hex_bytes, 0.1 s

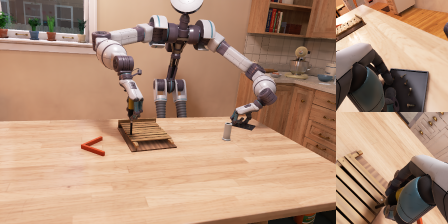R -146 397 1230, -12 99 6, 58 12 -80, 20, tips 22 38 153, 34 78 154, 9 80 154. L 494 531 1595, -7 98 17, 99 5 11, 0, tips 24 -43 133, 27 -73 136, 9 -54 93. Base. Camera 539, 2 29 96, 100 -8 0

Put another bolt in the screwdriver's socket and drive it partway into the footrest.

800800800800800800F448008008008008008008008008007FB802814800800800FFF800800800800800800800800800800800800
